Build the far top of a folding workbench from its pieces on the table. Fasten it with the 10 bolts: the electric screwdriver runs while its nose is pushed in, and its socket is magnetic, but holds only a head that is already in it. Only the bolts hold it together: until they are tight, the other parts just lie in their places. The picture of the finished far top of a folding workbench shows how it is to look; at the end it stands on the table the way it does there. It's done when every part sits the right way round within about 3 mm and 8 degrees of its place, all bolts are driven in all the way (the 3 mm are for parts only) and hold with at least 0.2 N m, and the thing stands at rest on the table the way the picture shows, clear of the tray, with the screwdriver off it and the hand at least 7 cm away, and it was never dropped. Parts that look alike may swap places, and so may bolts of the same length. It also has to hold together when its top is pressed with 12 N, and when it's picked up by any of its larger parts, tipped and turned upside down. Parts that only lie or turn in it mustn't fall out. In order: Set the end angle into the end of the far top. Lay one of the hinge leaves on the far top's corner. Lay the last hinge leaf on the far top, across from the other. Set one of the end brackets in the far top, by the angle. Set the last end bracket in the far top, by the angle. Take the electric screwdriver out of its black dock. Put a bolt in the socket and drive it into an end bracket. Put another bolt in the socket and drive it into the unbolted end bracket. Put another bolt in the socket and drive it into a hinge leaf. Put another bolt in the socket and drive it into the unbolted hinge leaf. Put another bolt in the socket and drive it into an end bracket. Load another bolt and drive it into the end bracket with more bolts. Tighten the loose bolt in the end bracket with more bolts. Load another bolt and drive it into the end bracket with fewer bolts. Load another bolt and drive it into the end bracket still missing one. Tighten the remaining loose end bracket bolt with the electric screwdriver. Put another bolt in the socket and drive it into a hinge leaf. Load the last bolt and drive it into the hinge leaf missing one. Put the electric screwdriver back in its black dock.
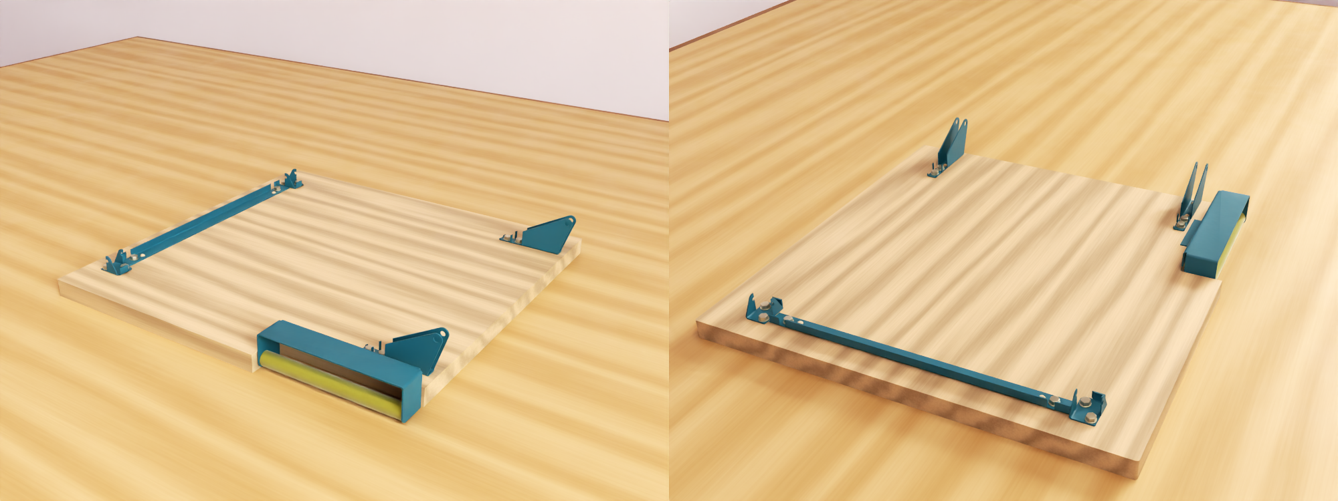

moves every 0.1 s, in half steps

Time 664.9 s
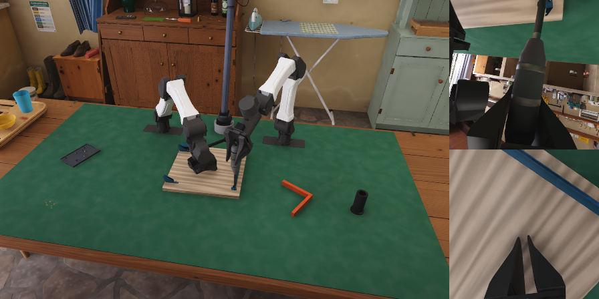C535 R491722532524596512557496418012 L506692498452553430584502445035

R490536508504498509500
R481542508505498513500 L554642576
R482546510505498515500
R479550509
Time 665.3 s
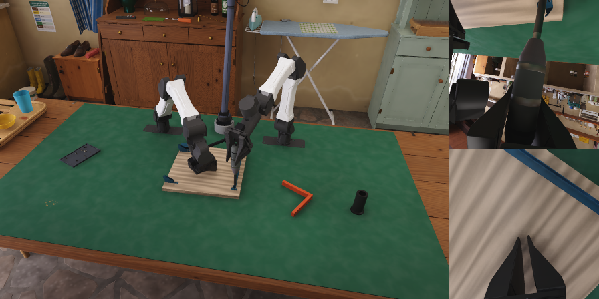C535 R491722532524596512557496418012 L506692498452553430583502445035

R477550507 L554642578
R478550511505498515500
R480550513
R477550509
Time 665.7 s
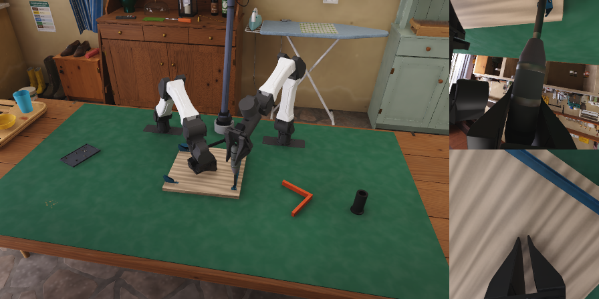C535 R491722532524596512557496418012 L506693498452553430583502445035

hold
hold
hold
hold
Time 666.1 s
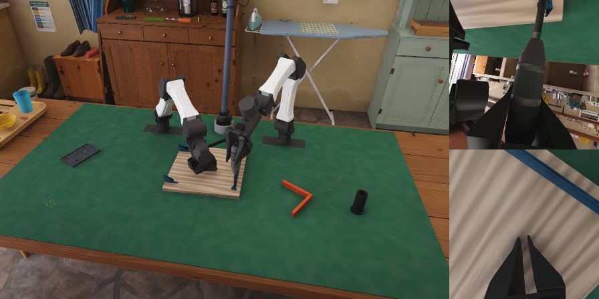C535 R491722532524596512557496418012 L506693498452553430583502445035

hold
hold
hold
hold
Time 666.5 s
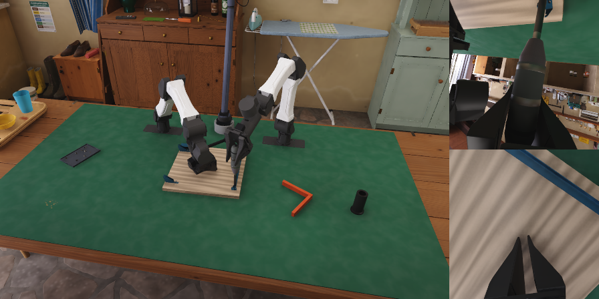C535 R491722532524596512557496418012 L506693498452553430583502445035

hold
L554640578
hold
hold
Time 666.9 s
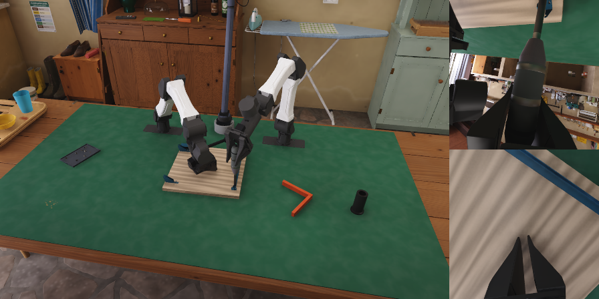C535 R491722532524596512557496418012 L506693498453553429584503446035

hold
hold
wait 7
L547628574546504467500
L528586551532504477500
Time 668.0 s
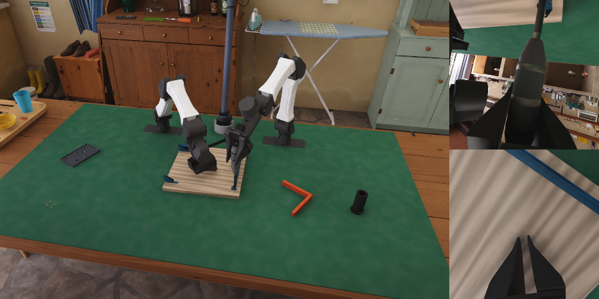C535 R491722532524596512557496418012 L505693498452553430584503445035

L510540526516504488500
L498502509503500497500
L488470492493496506500
L484446483484494512500
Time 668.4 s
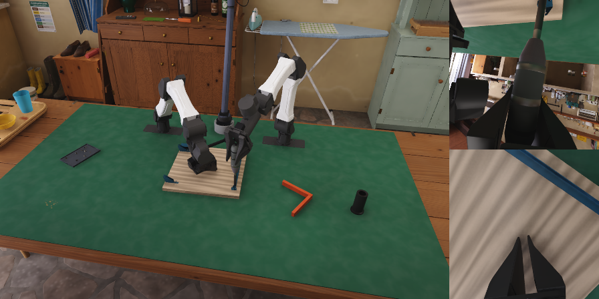C535 R491722532524596512557496418012 L505691498453551428585502447035

L480426476477492517500
L478412472474490520500
L477402468472488522500
L477398468
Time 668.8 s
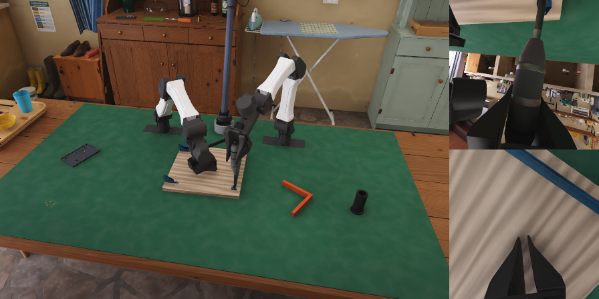C535 R491722532524596512557496418012 L505691498458551425588502452035

L477396470
L478398472474500520500
L483412479479500517500
L491430486486498511500
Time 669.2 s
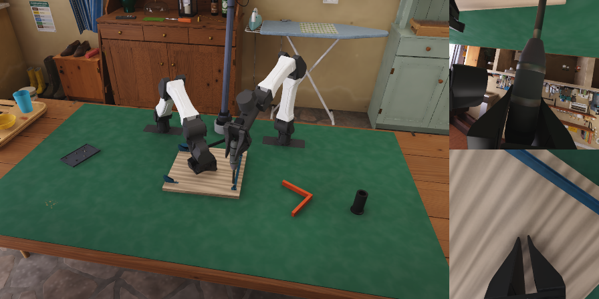C535 R491722532524596512557496418012 L505685497457548423588503452035

L495442489492498508500
L495444489
hold
hold
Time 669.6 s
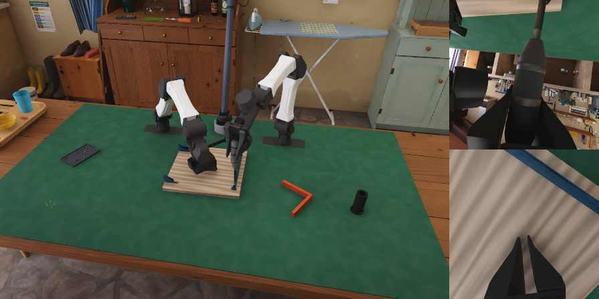C535 R491722532524596512557496418012 L506686498459551425588502453035

hold
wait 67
R481542508505500513500 L487436480
R491524506504500507500 L488428482
R501508504503500503500 L488414484483500514500
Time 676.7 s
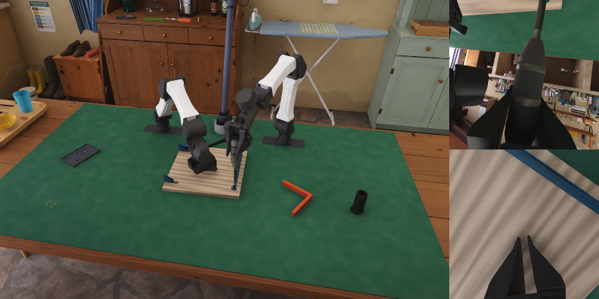C535 R492722532524596512557496418012 L506685498458551425588502453035

R502494502502502500500 L490394492
R506484499500500498500 L493374506485502514500
R508474498 L501358522
R501464494498502498500 L511354541485502514500
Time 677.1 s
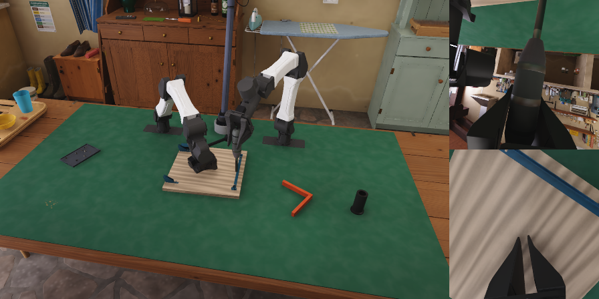C535 R492719532525596513556497418012 L507673502458552426587502452035

R489452488498504500500 L520358555
R475446481498510500500 L526364564486502511500
R448454466498520502500 L532374571488502511500
R421470456499528504500 L521384569488502511500
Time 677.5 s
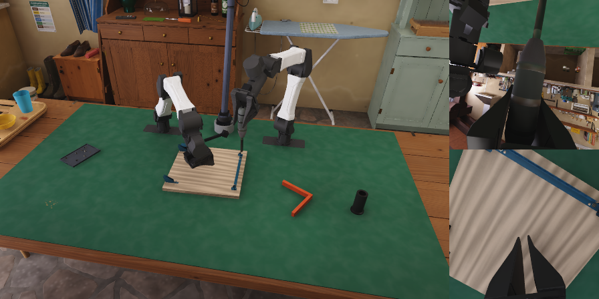C535 R486712529524596511550497414012 L513659515456553427587503450035

R402484446497536505500 L496400556490502510500
R391490444497540505500 L460414543
R385492452497540507500 L423424533488500513500
R382494458499540506500 L398432529489500515500
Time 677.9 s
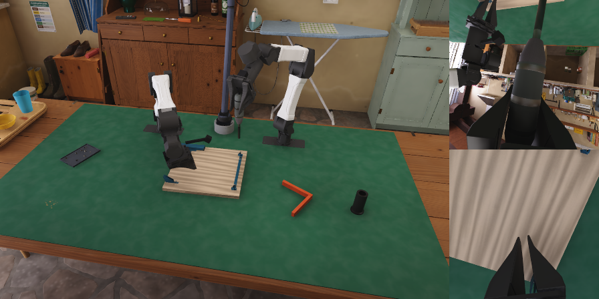C535 R468711520523597504530497405012 L507652524456554428586502449035

R379496463499542506500 L382438530
R377496470501542506500 L379444539489500515500
R376496476501544506500 L382444548487502517500
R375496480499542506500 L388446557
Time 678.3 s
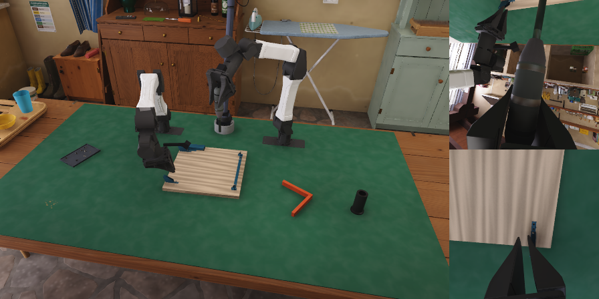C535 R447711514520598500505498400012 L488649532455553428585501447035

R375496489499544506500 L395448562488502519500
R374496495499544506500 L409452559488500519500
R374494503501544504500 L429456548490500519500
R373496509501542504500 L452458531
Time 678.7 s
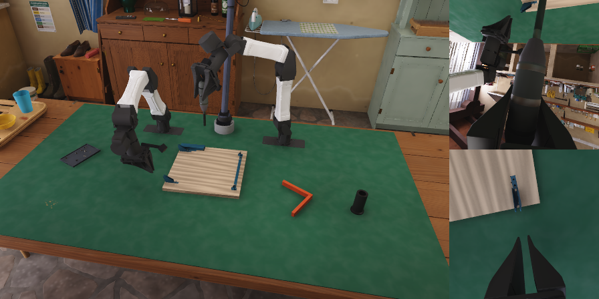C535 R425710513516599495480499402012 L475647542452550428584501446035

R374496513501542506500 L470458515
R376498521501544506500
R375498529501544506500
R377498537501546506500 L494460493493496516500
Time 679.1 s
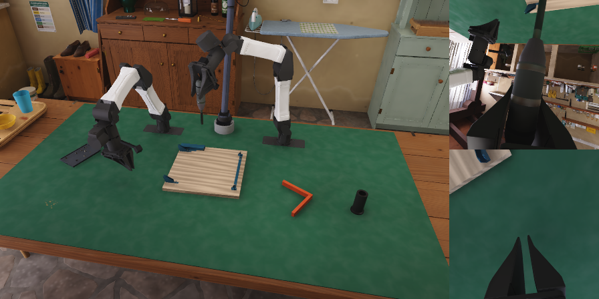C535 R403711517511599493456499410012 L473647544452550428584501445035

R379498545501544506500
R382498550501544506500
R385498556503544505500
R391498563503546505500
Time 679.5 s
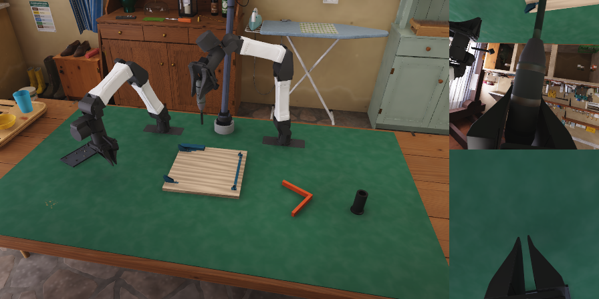C535 R383710526506600492434498425012 L473647544452550428584501445035

R392498569503546505500
R395498574503546503500
R401498579503546503500
R406498584503546505500
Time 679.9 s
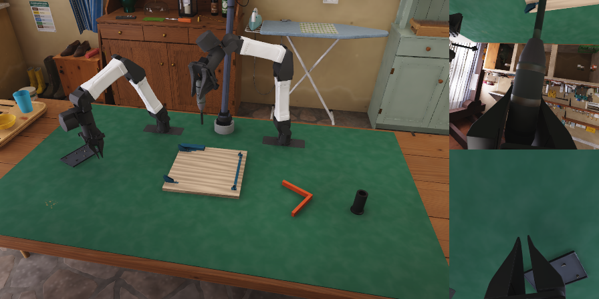C535 R365710538502600493416498445012 L473647544452550428584501445035

R411496591503546505500
R417496596503546505500
R422498601503546505500
R430502601505546503500
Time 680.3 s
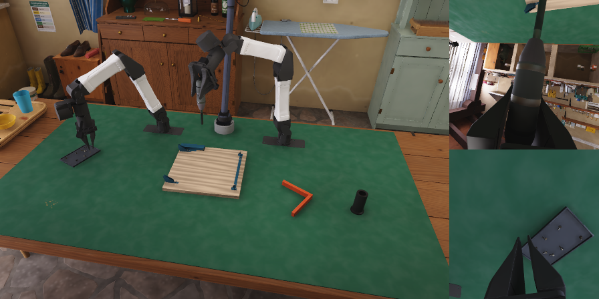C535 R351710555497600496405496470012 L473647544452550428584501445035

R440504599505544503500
R451514586503536503503
R469532564502526502500
R482544541502516500496
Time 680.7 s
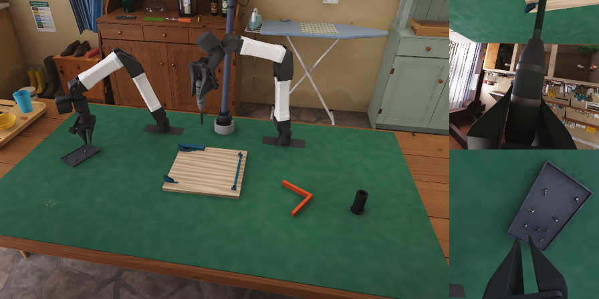C535 R343714568496600499401496489015 L473647544452550428584501445035

R493540522
R496530509
R499520504
hold
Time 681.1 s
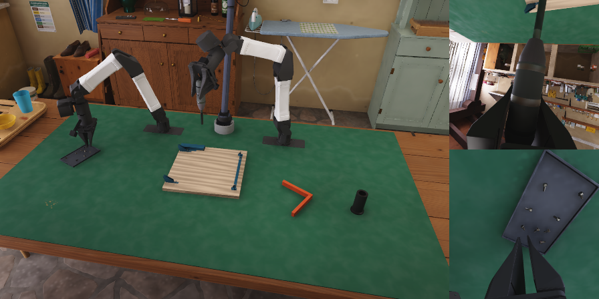C535 R343718569495600498401495491012 L473647544452550428584501445035

hold
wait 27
R500510502
R500516502
R498522502500504498500
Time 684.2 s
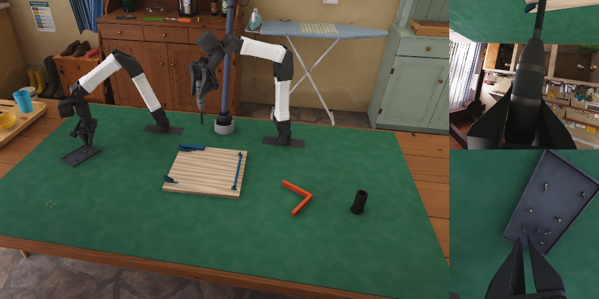C535 R343719569496600499401496491012 L473647544452550428584501445035

R500528502
R502530500500504500500
R500528500
R500522502
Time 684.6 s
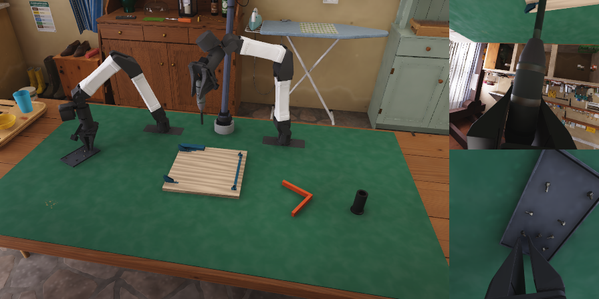C535 R343723569496600498400495493012 L473647544452550428584501445035

R500516502
R502512502
R502510500
R500508502500502498489
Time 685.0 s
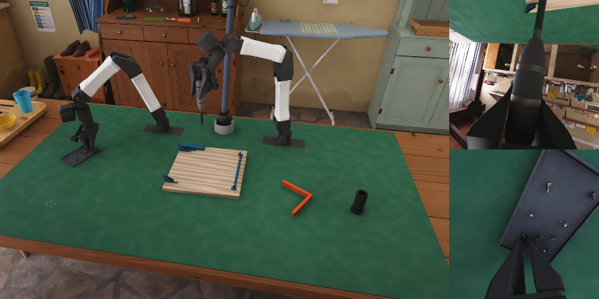C535 R343724569495600498400495493011 L473647544452550428584501445035

hold
hold
R504508499502500498500
hold
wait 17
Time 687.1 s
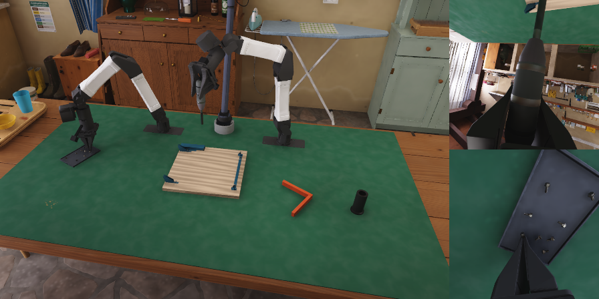C535 R342724569495600498400495493001 L473647544452550428584501445035

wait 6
R502506502
R500496500500500500500
R500482498
R498464500500500502500
R500446498
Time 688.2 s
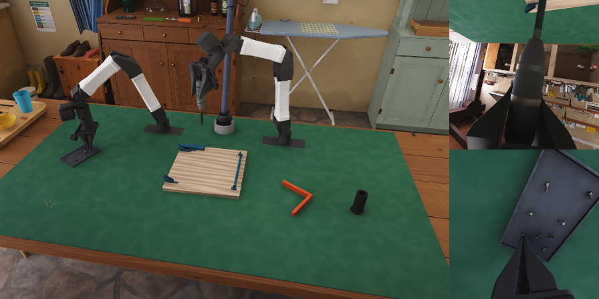C535 R343722569496600498400496493001 L473647544452550428584501445035

R503432493498498502500
R509426484496492501500
R529434463491484498500
R549448444489476494500
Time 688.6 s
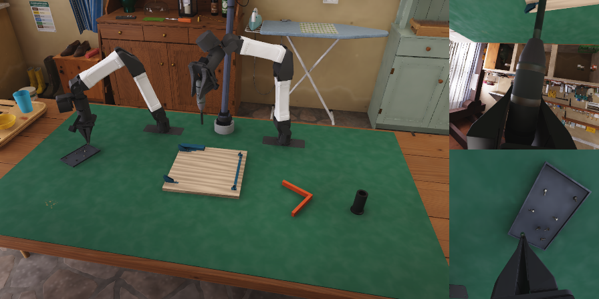C535 R346711565496600495401496488001 L473647544452550428584501445035

R572464429484468491500
R587474421483462489500
R597478419481458488500
R602480424481456488500
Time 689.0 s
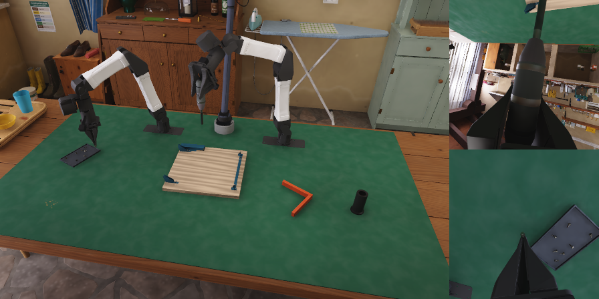C535 R360706552505599485406500466001 L473647544452550428584501445035

R610482431481456486500
R613482438480456484500
R617482444482456483500
R618482450482456483500
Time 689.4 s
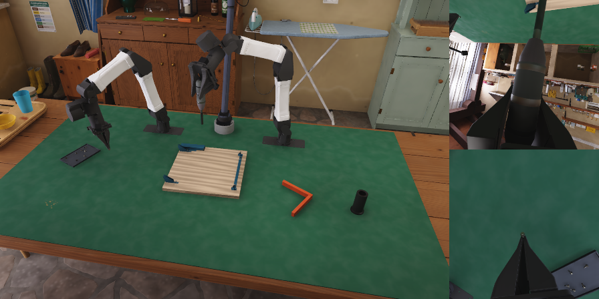C535 R379704541519596478418503443001 L473647544452550428584501445035

R620482457482456482500
R623482465484456481500
R625482473483456479500
R628480478483454479500
